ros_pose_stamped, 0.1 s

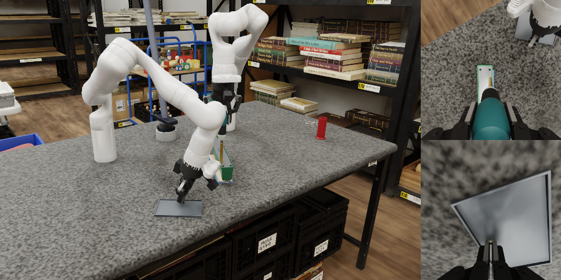R 557 -257 30, -28 -18 -94, 53 -85 0, 2. L 513 -59 253, 0 0 -100, -47 -88 1, 36. Camera 1412 -773 628, -75 55 -37, 59 81 1
right_pose: {position: {x: 0.5569, y: -0.2568, z: 0.0302}, orientation: {x: 0.947, y: 0.273, z: -0.164, w: 0.048}}
right_gripper: {position: 0.0020}
left_pose: {position: {x: 0.5135, y: -0.0594, z: 0.2530}, orientation: {x: 0.970, y: -0.242, z: -0.001, w: 0.002}}
left_gripper: {position: 0.0364}

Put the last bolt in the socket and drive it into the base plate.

right_pose: {position: {x: 0.5557, y: -0.2567, z: 0.0274}, orientation: {x: 0.947, y: 0.273, z: -0.165, w: 0.047}}
right_gripper: {position: 0.0010}
left_pose: {position: {x: 0.5119, y: -0.0592, z: 0.2520}, orientation: {x: 0.970, y: -0.242, z: -0.001, w: 0.001}}
left_gripper: {position: 0.0270}
